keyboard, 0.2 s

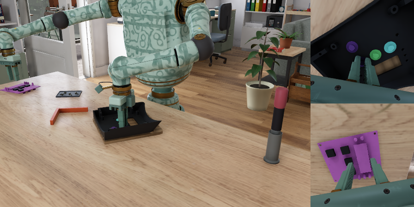R -734 466 1550, 7 100 -5, -86 8 50, 38. L -121 491 1045, 0 100 0, 37 0 93, 10. Base. Camera 1284, 0 37 93, 100 0 0

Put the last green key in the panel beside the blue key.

L> r3 z14
